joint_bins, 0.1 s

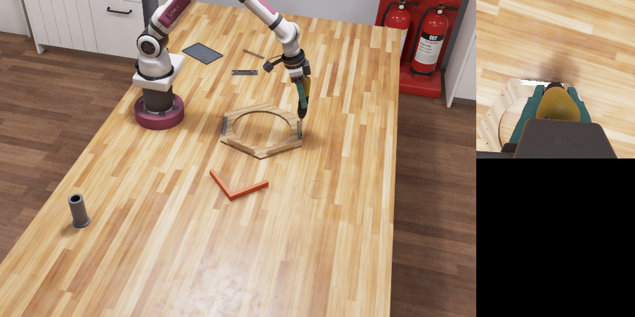R joints 0 31 97 -5 41 -26, 490 11 151, 29 5 -96, 19 -98 0, 31. Camera 603 -1361 1107, -17 73 -66, 97 25 2

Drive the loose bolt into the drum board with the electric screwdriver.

128 128 128 128 128 128 0
